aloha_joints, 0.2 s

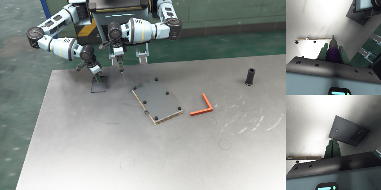R joints 112 48 -104 126 -103 70 137, 399 -164 85, 4 14 -99, -84 -53 -11, 2. L joints 119 12 -79 94 -86 101 3, 458 -6 258, 0 0 -100, -99 -17 0, 34. Torso joints 413. Base. Camera 1749 168 1287, -70 -4 -71, 2 100 -8
[2.072, 0.202, -1.387, 1.645, -1.505, 1.760, 0.050, 0.31, 1.949, 0.841, -1.807, 2.191, -1.795, 1.219, 2.386, 0.02, 0.413, 0.000, 0.000, 0.000]

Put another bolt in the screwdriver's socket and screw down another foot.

[2.170, 0.071, -1.431, 1.462, -1.443, 1.735, 0.004, 0.00, 1.930, 0.919, -1.797, 2.192, -1.787, 1.067, 2.051, 0.05, 0.412, 0.000, 0.000, 0.000]
